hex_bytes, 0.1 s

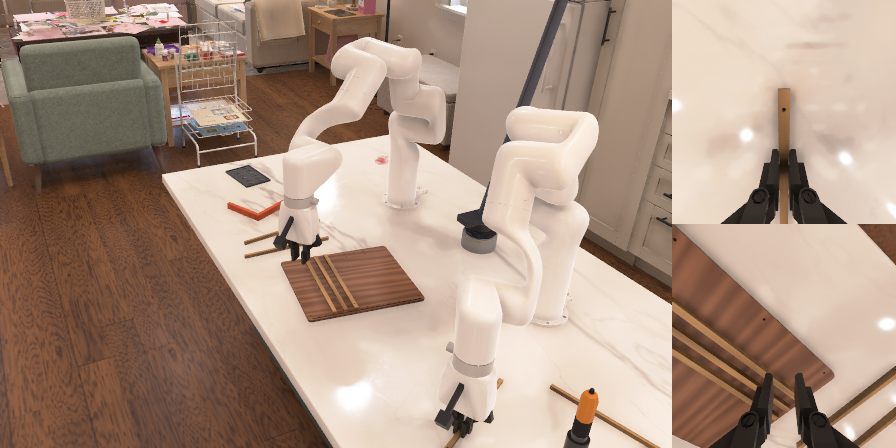R -71 901 1451, 2 100 3, -89 0 46, 22. L 270 955 921, 0 100 0, -80 0 60, 9. Camera 1740, 1 49 87, 100 -2 0

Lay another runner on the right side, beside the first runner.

7F79167F47FF8079A5C0E800800800800800800FEF
